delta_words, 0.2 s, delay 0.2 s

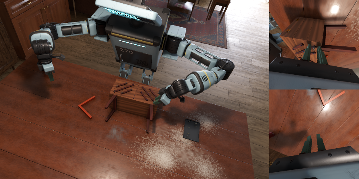R -406 783 791, 0 100 0, 51 1 -86, 18. L 211 851 723, -43 86 27, -42 8 -91, 21. Base. Camera 1019, 7 73 69, 100 -9 0

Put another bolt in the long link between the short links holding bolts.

R right 0 L right 1 up 3 near 1 tipaway 0 close 9 B500500500
